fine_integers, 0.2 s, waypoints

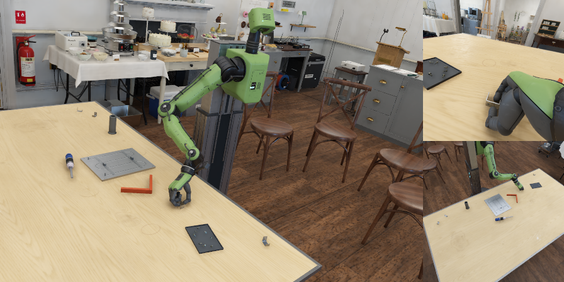R 388 -541 758, 42 -1 -91, 6 -100 4, 6, tips 18 32 106, 18 63 108, 6 43 75, -10 40 66. Base. Camera 1462 -1320 1657, -71 58 -40, 57 80 15
38823,-54117,75801,30389,1048,6677,644,1774,3155,10599,1793,6282,10763,580,4318,7474,-979,4045,6589,0,0,0

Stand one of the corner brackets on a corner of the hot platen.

38777,-54155,75861,30367,1050,6680,67,1774,3655,10599,1921,5610,10783,568,4329,7499,-977,4045,6599,3,0,0
